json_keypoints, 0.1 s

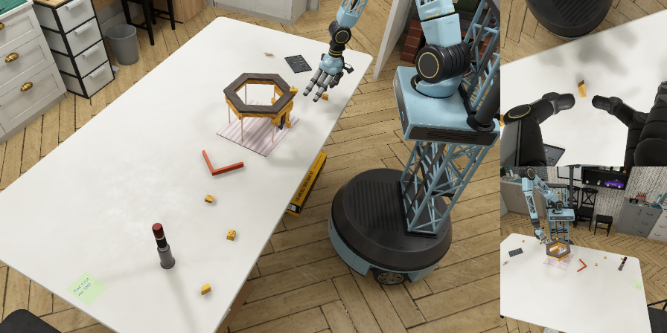R 418 -233 64, 3 4 -100, 65 76 5, 27, tips 0 -26 158, 30 125 157, 0 24 160, -30 123 159. Base. Camera 581 1306 1154, 9 -67 -73, -99 -13 0
{"arm": {"points": [414.4, -237.4, 183.9, 402.7, -251.0, 62.9, 433.2, -215.1, 65.1], "thumb": [0.0, -26.4, 158.0], "index": [30.3, 124.9, 156.7], "middle": [0.0, 24.0, 160.2], "ring": [-30.3, 122.5, 159.0]}, "base": [0.0, 0.0, 0.000]}

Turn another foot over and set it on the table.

{"arm": {"points": [414.7, -239.3, 169.2, 406.3, -254.9, 48.2, 429.6, -213.5, 50.6], "thumb": [0.0, -26.4, 158.1], "index": [30.3, 125.3, 156.1], "middle": [0.0, 24.5, 159.8], "ring": [-30.3, 125.4, 156.0]}}
